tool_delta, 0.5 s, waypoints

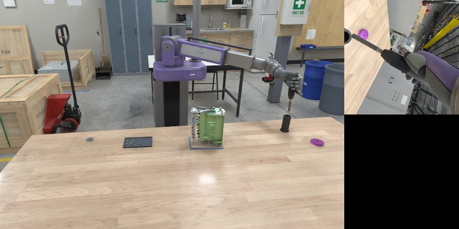R 604 406 1161, -32 33 -89, 93 -5 -35, 0, tips 65 96 79, 22 49 92, 5 39 87, -11 36 82, -28 45 78. Base. Camera 659, -1 42 91, 100 1 0

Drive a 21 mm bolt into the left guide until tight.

R480500493500501500500t500500501i500498497m500499495r500500496l500499499 B500500500
